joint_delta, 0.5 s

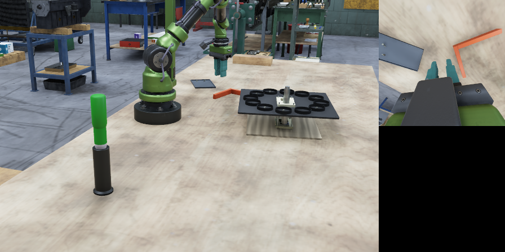R joints -37 41 52 99 -57 67 26, 124 432 83, 2 4 -100, 85 -52 0, 24. Camera 563 -1418 504, -28 90 -33, 95 30 1

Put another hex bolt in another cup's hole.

R338634517338401572169500
